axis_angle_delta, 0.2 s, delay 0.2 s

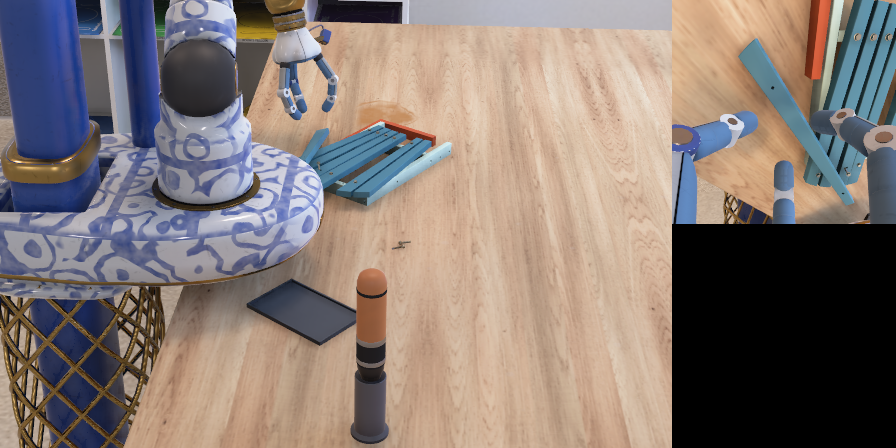R 167 469 84, 21 -20 -96, 42 -87 28, 50, tips 0 -33 147, 29 17 147, -29 16 147. Base. Camera 354 -1466 903, -6 87 -48, 100 7 0

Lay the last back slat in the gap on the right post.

position: 0.5 1.8 -2.9; rotation: -0.44 -0.53 0.72 2.1; gripper: 5.1; thumb: 0.0 -0.1 0.0; index: 0.1 0.0 0.0; middle: -0.1 0.0 0.0
base: 0.0 0.0 0.0
